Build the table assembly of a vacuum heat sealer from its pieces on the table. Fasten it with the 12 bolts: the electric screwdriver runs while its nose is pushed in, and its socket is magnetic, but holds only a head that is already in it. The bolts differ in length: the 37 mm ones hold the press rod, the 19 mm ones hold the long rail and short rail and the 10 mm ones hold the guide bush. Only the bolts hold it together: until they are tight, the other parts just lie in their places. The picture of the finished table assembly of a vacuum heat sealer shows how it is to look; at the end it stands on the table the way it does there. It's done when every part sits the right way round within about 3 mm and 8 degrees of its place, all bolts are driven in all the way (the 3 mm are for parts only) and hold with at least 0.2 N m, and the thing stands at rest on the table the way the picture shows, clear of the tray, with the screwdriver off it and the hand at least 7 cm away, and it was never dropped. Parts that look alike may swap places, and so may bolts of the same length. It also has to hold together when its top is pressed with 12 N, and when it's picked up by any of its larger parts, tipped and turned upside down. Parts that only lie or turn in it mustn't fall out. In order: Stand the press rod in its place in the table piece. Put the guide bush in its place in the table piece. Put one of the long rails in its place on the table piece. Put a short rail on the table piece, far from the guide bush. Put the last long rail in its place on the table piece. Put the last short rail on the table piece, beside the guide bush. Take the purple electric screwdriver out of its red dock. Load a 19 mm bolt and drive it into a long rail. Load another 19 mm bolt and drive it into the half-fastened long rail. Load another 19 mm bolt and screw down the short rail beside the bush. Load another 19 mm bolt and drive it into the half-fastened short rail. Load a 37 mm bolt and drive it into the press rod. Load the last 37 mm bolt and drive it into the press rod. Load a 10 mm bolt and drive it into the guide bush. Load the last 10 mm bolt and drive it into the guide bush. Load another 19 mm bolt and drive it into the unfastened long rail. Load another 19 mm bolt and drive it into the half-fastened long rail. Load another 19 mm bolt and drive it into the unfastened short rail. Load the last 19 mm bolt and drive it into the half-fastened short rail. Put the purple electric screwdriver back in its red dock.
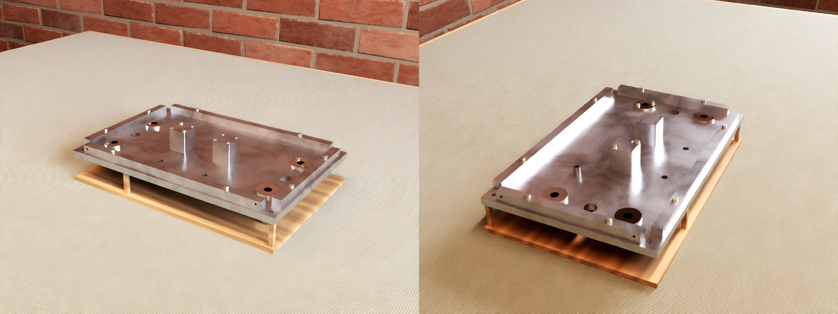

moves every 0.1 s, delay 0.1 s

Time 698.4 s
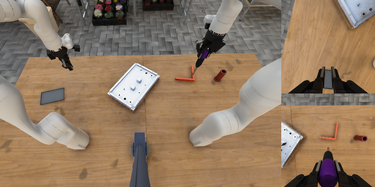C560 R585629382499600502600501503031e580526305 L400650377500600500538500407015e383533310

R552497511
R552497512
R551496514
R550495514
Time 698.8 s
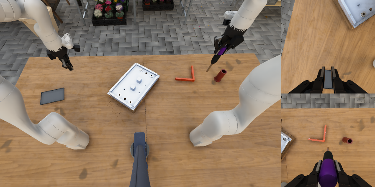C560 R607628387499600502600501503031e582528314 L400650377500600500538500407015e383533310

R551495513
R550497511
R547499510e512509526
R539504508
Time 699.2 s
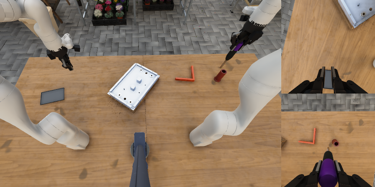C560 R627627392499600502600501503031e587531326 L400650377500600500538500407015e383533310

R530509507
R518517504
R508524502
R500530501
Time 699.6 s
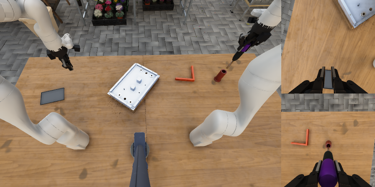C560 R636634394499600502600501503031e591534332 L400650377500600500537500407015e383533310

R498532500
R498532500
R499531501
R500530500
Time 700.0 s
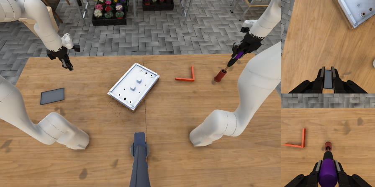C560 R636648394499600502600501503031e592536337 L400650377500600500538500407015e383533310

R500526499
R501521499
R500516500
R500509500
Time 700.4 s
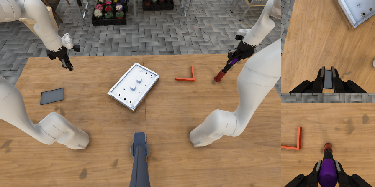C560 R636658394499600502600501503031e594538340 L400650377500600500538500407015e383533310

R500505500
R499502500
hold
hold
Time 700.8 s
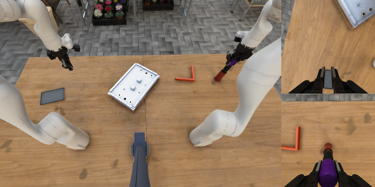C560 R636660394499600502600501503031e594538341 L400650377500600500538500407015e383533310

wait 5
R500501500
R500502500
R500504500
R500504500
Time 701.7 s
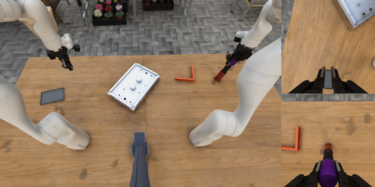C560 R636660394499600502600501503031e594539341 L400650377500600500538500407015e383533310

R500503499
R500502499
hold
R500502499500500500500
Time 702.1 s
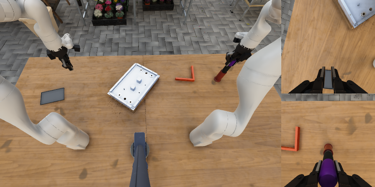C560 R636661394499600502600501503031e594539341 L400650377500600500538500407015e383533310

hold
hold
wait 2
R500503499500500500519
hold
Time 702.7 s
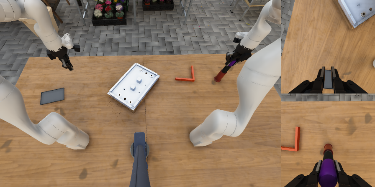C560 R636661394499600503600501503031e594539341 L400650377500600500538500407015e383533310

hold
R500500501
hold
hold
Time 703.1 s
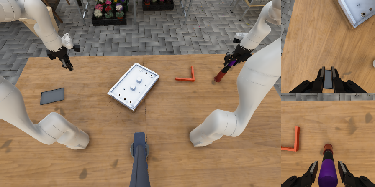C560 R636662394499600503600501503050e594539341 L400650377500600500538500407015e383533310

R500499500
R500497500
R500492499
R500483499
R500474499
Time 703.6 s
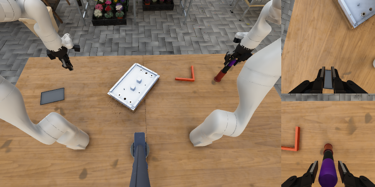C560 R636660394499600503600501503050e594538339 L400650377500600500538500407015e383533310

R501466499
R501462499
R501463499
R500469499
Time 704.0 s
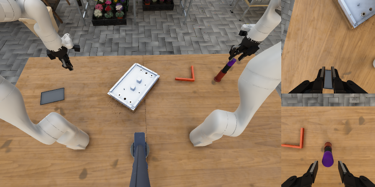C560 R636645393500600503600500503050e592534333 L400650377500600500538500407015e383533310

R500479500
R501487500
hold
hold
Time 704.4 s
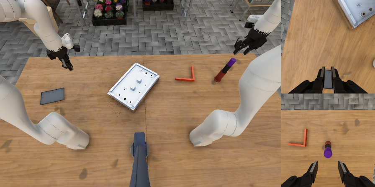C560 R636637393499600503600500503050e591534331 L400650377500600500538500407015e383533310

hold
hold
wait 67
L500500500500500500535
hold
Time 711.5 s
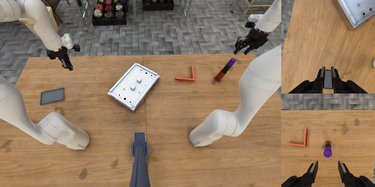C560 R636637393499600503600501503050e591534331 L400650377500600500538500407015e383533310

hold
hold
hold
hold
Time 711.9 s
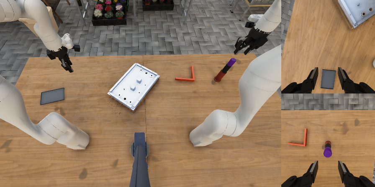C560 R636637393499600503600501503050e591534331 L400650377500600500538500407050e383533310

hold
hold
hold
hold
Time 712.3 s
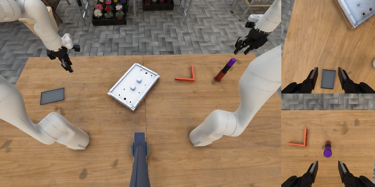C560 R636637393499600503600501503050e591534331 L400650377500600500538500407050e383533310

hold
hold
hold
hold
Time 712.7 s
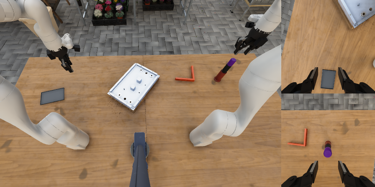C560 R636637393499600503600501503050e591534331 L400650377500600500538500407050e383533310

done
